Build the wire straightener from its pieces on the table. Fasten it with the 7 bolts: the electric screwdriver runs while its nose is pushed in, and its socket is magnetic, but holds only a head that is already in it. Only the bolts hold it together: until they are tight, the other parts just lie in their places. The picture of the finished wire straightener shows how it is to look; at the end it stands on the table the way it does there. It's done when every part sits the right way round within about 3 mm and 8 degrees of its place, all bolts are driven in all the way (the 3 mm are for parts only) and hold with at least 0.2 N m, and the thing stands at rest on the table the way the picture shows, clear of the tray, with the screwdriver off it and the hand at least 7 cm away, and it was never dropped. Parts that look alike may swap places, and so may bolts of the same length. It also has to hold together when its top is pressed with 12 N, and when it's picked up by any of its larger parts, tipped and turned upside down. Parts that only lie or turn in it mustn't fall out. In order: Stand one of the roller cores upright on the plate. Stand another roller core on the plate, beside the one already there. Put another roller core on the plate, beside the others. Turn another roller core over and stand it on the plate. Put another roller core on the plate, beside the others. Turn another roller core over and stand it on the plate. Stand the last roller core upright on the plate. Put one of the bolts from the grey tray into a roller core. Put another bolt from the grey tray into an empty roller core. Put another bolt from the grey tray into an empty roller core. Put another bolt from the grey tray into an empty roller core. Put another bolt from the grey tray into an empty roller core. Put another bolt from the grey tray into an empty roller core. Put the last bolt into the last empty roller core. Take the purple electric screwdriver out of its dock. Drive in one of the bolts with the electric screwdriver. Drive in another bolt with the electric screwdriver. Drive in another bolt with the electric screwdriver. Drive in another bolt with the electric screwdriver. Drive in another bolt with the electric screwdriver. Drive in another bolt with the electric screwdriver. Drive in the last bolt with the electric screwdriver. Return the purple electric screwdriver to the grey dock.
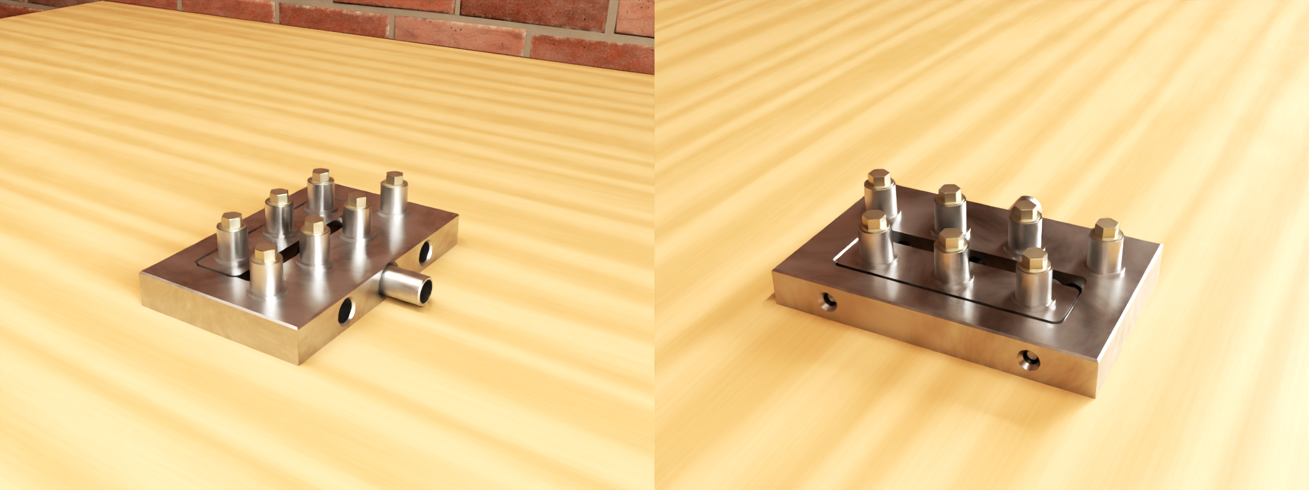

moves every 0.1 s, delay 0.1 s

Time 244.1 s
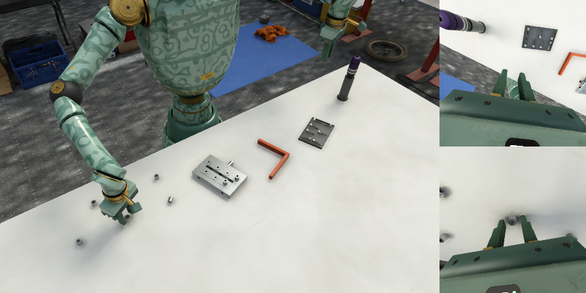C548 R422727380499600499457498409032e382649436 L592667509505600500438503422024e596632578

R500506501
R500504501
hold
hold
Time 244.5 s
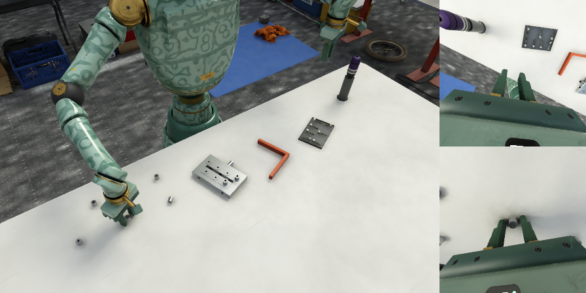C548 R422729380499600499458498409032e383650436 L592667509505600500438503422024e596632578

R500499500501500500468
hold
hold
hold
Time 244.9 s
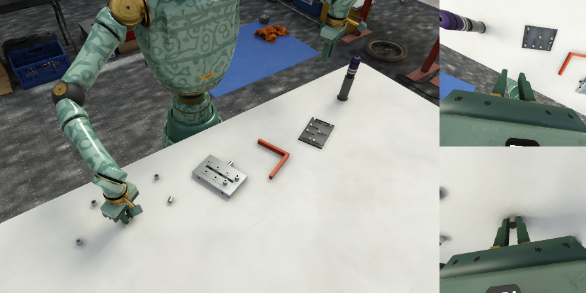C548 R422729380499600500458499409016e383650436 L592667509505600500438503422024e596632578

hold
R500495500
R500492501
R499491500
R500493500
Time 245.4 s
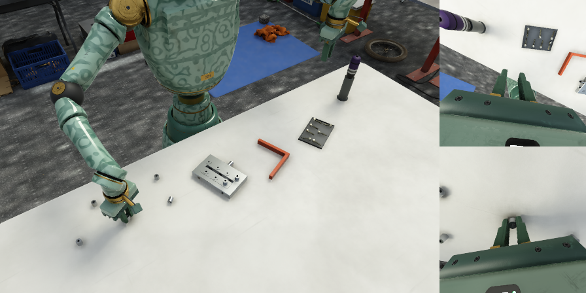C548 R422727380499600499458499409016e383649436 L592667509505600500438503422024e596632578

hold
R500498500
hold
hold
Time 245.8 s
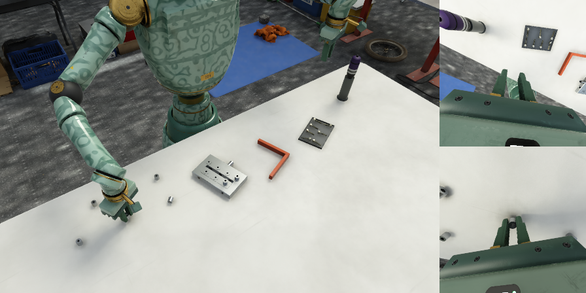C548 R422725380499600499458499409016e382649436 L592667509505600500438503422024e596632578

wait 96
R501495502
R504486503
R512478507500502500500
R526476515500505500500
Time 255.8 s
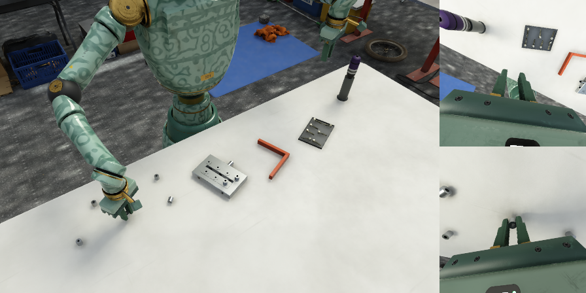C548 R423723380499600499458499409016e381647436 L592667509505600500438503422024e596632578

R537479521501507500500
R543483523501508500500
R546488525501509500500
R547492526500509500500
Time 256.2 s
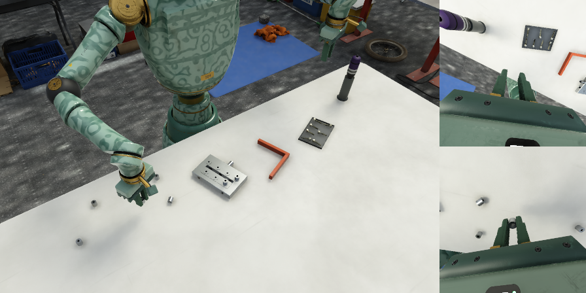C548 R437713388499600499449499414016e383646434 L592667509505600500438503422024e596632578

R547494525500509500500
R547495525501509499500
R547497526501509499500
R547498526500509500500
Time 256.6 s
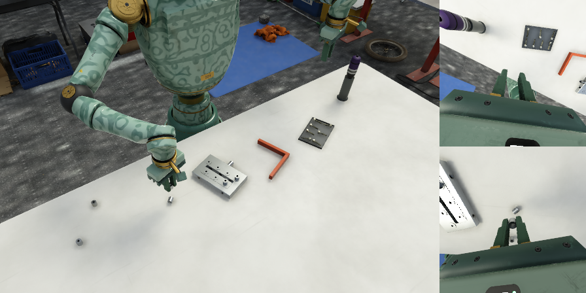C548 R458711399499600500437499422016e393649430 L592667509505600500438503422024e596632578

R546499526500509500500
R546501526500509500500
R546504525500508499500
R546506524500508499500
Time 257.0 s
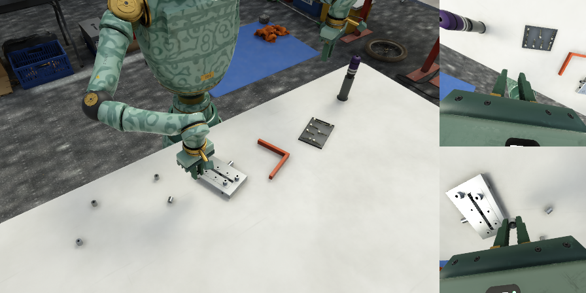C548 R479711411499600500427499432016e409653428 L592667509505600500438503422024e596632578

R543511523500508499500
R537516520499507500500
R526518515500505500500
R511516507500502499500
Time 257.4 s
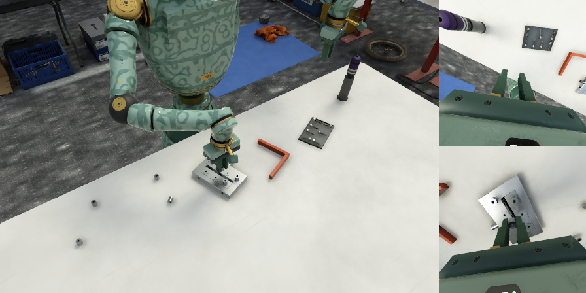C548 R498716420499600500419499441016e426657430 L592667509505600500438503422024e596632578

R501511502
R499506499
R500504500
R500502500
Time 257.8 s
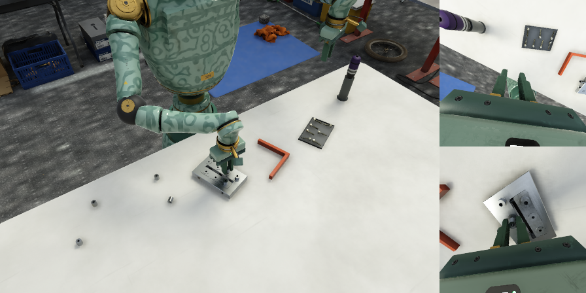C548 R501721422499600500418500442016e429660432 L592667509505600500438503422024e596632578

R499501500
R499500500500501500500
hold
hold
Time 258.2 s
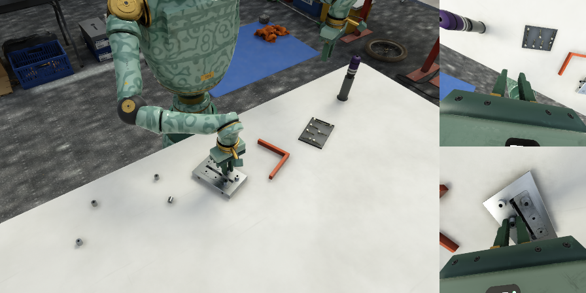C548 R501722422499600500418500443016e429660432 L592667509505600500438503422024e596632578

hold
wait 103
R500501500
R500502499
R499502499
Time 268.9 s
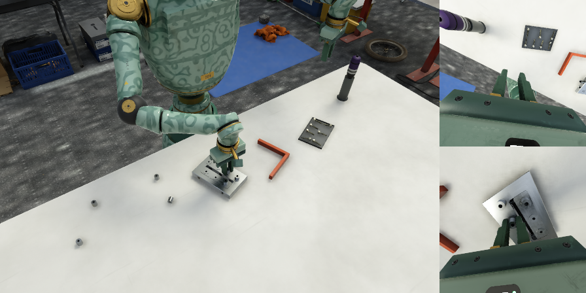C548 R501722422499600500418500443016e429660432 L592667509505600500438503422024e596632578

R499502500
hold
R500500501500500500515
R500500500500500500509
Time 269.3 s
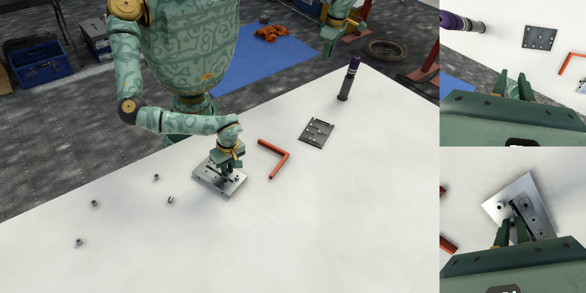C548 R501723422499600500418500443016e429661433 L592667509505600500438503422024e596632578

R500500500
hold
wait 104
R500499500
R500493500
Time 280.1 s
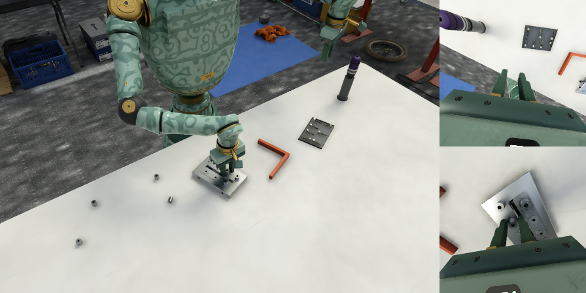C548 R501723422499600500418500443025e429661433 L592667509505600500438503422024e596632578

R499486501
R489481500503501502500
R477480500508502503500
R466484499512504504500
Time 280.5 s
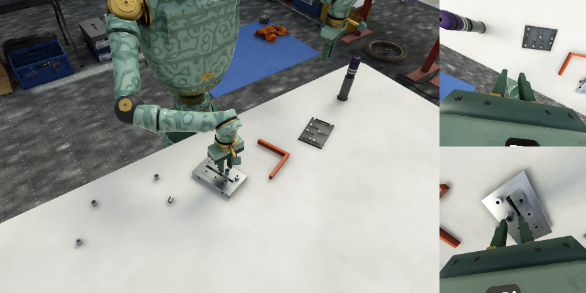C548 R498717422498600504417500444025e427658431 L592667509505600500438503422024e596632578

R459490499514505506508
R456495499515505507500
R455497499516505507500
R455499498516505508500
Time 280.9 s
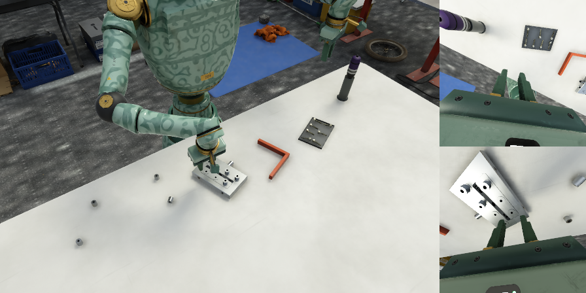C548 R481713421491597524413504450033e416654427 L592667509505600500438503422024e596632578

R455500498515505508500
R455502498515505508500
R455504498515505509500
R455506498515505509500
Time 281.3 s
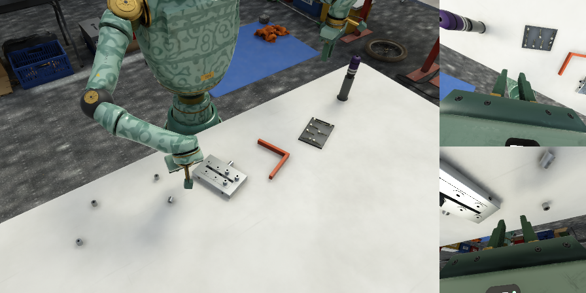C548 R461713421483587546409505458033e407650427 L592667509505600500438503422024e596632578

R456508499514504508500
R461513499512503508500
R468518499510503507500
R481518500506502504500
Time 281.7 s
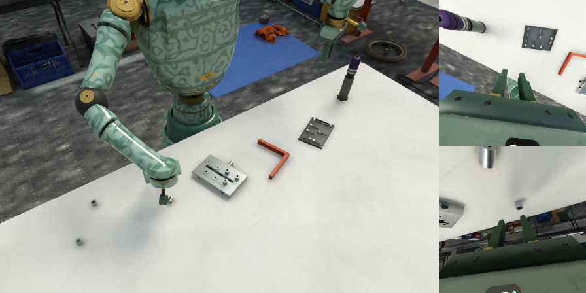C548 R443718420477573564406502465033e403649427 L592667509505600500438503422024e596632578

R493515501502500502500
R499509501
hold
hold
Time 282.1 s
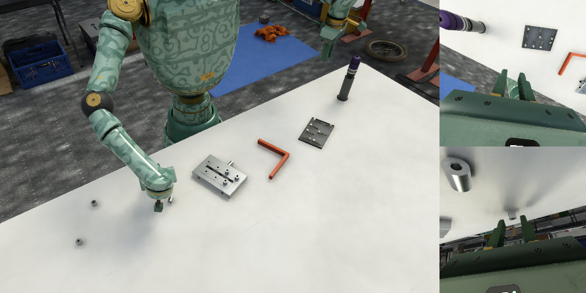C548 R440724420476570567406501465033e406653428 L592667509505600500438503422024e596632578

hold
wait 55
R499501500
R499504500
R500507501
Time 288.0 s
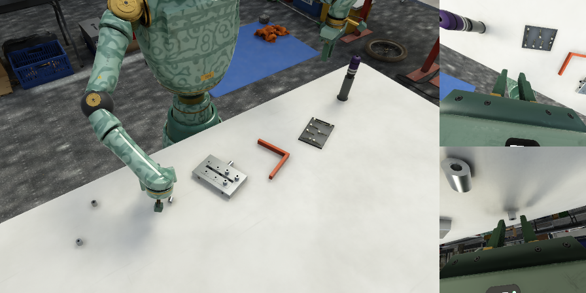C548 R440724420476570567406500465033e406653428 L592667509505600500438503422024e596632578

R500507501
R500505501
hold
R499501500
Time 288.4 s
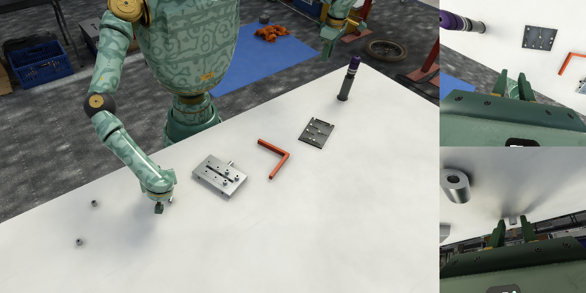C548 R440727420476570567406500465033e407654429 L592667509505600500438503422024e596632578

R499500500500500500468
hold
hold
hold
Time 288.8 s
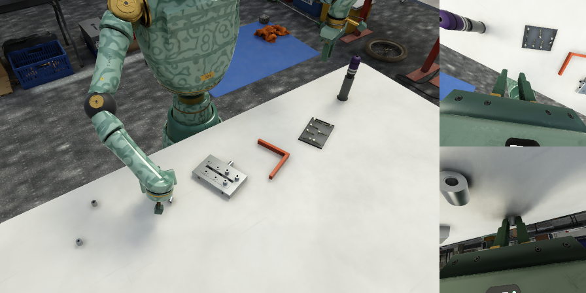C548 R440727420476570567406500465015e407655429 L592667509505600500438503422024e596632578

hold
R500497500
R500494500
R500495500
R500497501
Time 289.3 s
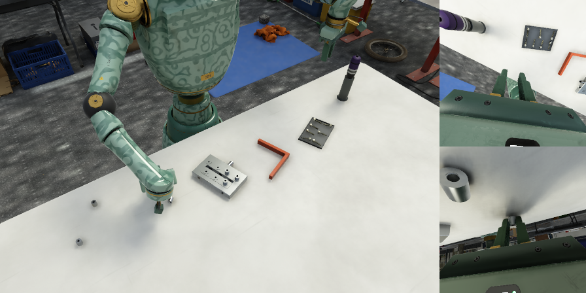C548 R440726420476570567406500465015e407654429 L592667509505600500438503422024e596632578

R500499501
hold
hold
hold
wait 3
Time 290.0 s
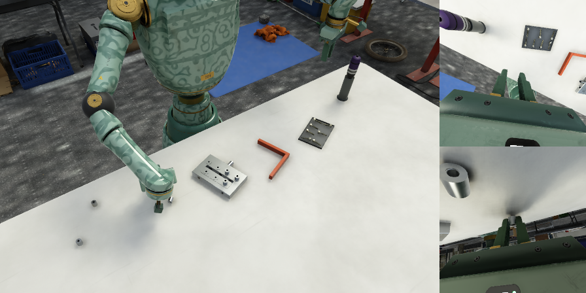C548 R440725420476570567406500465015e406653429 L592667509505600500438503422024e596632578

hold
hold
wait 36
R500500500498500499500
R500500501496500498500
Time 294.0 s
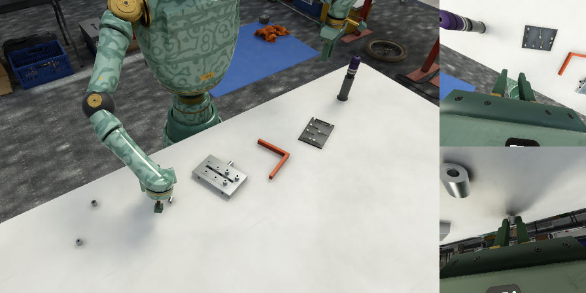C548 R440725420476570567406500465015e406654429 L592667509505600500438503422024e596632578

R499500501492500497500e481500505
R499499500487500496500
R499499500484500495500
R499500500484500494500
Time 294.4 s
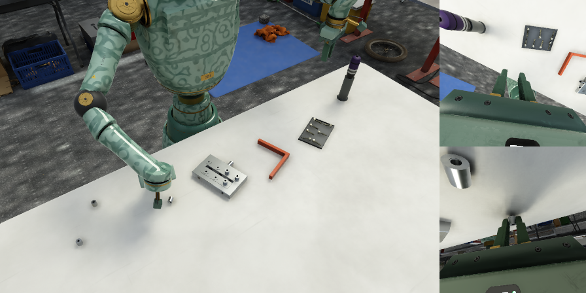C548 R440725420478579557406500465015e398653430 L592667509505600500438503422024e596632578

R500500501484500494500
R500499501483500494500
R500499500483500494500
R499500500483500493500
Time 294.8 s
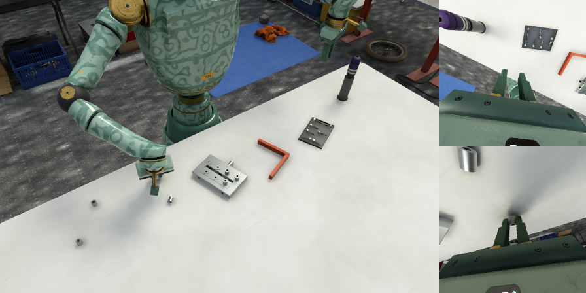C548 R440726420486593534406499465015e386650434 L592667509505600500438503422024e596632578

R499500500483500493500
R499499500483500494500
R500500501483500494500
R500500501483500494500
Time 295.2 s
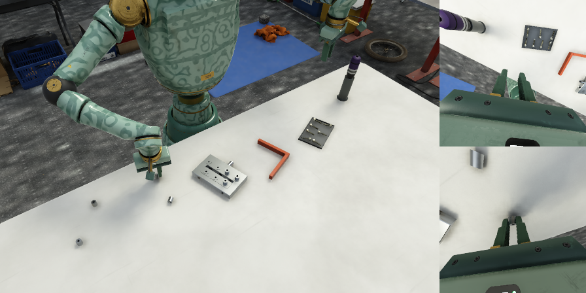C548 R440726420495599509406498465015e377647438 L592667509505600500438503422024e596632578

R499500500483500494500
R499500500483500494500
R500500500483500494500
R500499500483500494500
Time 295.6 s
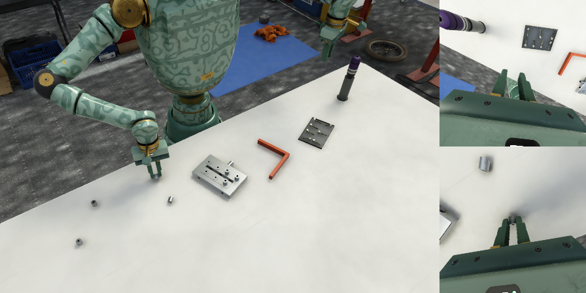C548 R440726420504598483406498466015e370644443 L592667509505600500438503422024e596632578

R500499500483500494500
R499500500482500494500
R499500500482500494500
R500499500482500494500
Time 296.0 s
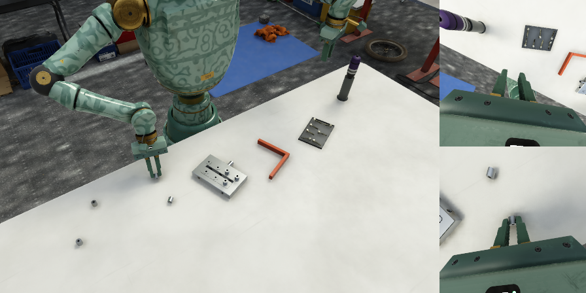C548 R440726420512590458406497467015e366644447 L592667509505600500438503422024e596632578

R501499500484500494500
R500500500485500495500
R500501500489500497500
R500502500494500498500
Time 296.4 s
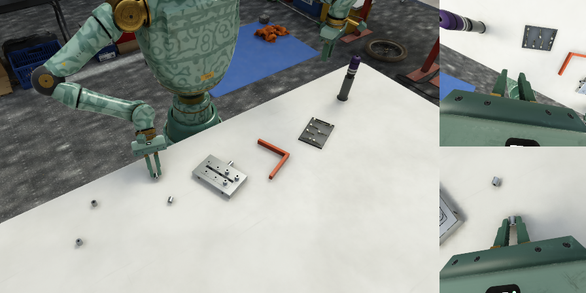C548 R440726420519576438406497467015e364648451 L592667509505600500438503422024e596632578

R500503500
R500503500499500500500
hold
R500500501499500500517
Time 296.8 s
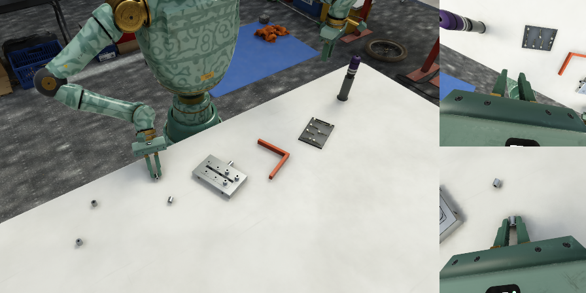C548 R440727420520572433405497468015e365650452 L592667509505600500438503422024e596632578

hold
hold
hold
hold
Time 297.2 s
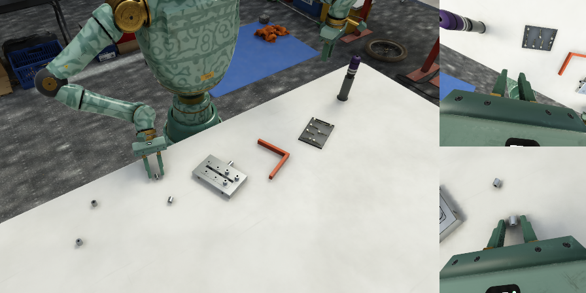C548 R440727420520571433405497468032e365651453 L592667509505600500438503422024e596632578

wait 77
R499499500503500501500
R500497500506500502500
R500496500510500503500
R500496500513500505500
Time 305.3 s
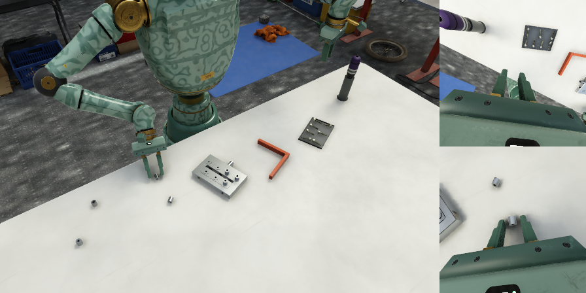C548 R440727420519574436406496467032e365649452 L592667509505600500438503422024e596632578

R500497500515500506500
R500499500517500506500
R500500499517500505500
R500500499517500505500
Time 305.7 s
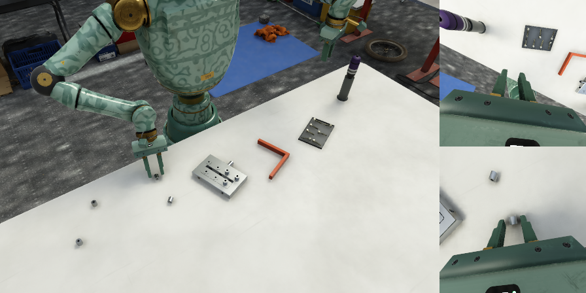C548 R440726420513588454406496467032e366645448 L592667509505600500438503422024e596632578

R500500500517500506500
R500500501517500506500
R500499501517501506500
R500499500517501506500
